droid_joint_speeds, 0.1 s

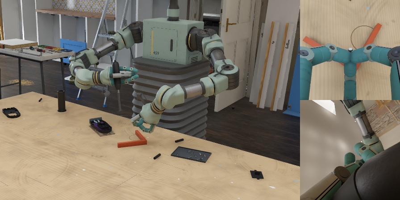R joints 64 28 -77 85 -29 69 -41, 438 68 290, -39 90 18, -91 -35 -23, 21, tips 0 27 134, 9 10 154, -12 7 154. L joints 69 46 -85 83 -80 75 -148, 504 157 85, -13 -68 -72, -83 -32 46, 1, tips 0 9 131, 7 -4 131, -7 -4 131. Torso joints 352. Base. Camera 1780 1125 689, -78 -56 -29, -59 81 3

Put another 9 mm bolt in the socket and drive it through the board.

[0.02, -0.11, -0.01, -0.10, 0.07, -0.13, 0.18, 0.83, 0.000, 0.000, 0.000, 0.000, 0.000, 0.000, 0.000, 0.000, 0.000, -0.04, -0.19, 0.06, 0.20, -0.04, -0.24, 0.23, 1.00, 0.000, 0.000, 0.000, 0.000, 0.000, 0.000, 0.000, 0.000, 0.000, 0.000, 0.000, 0.000, 0.00]
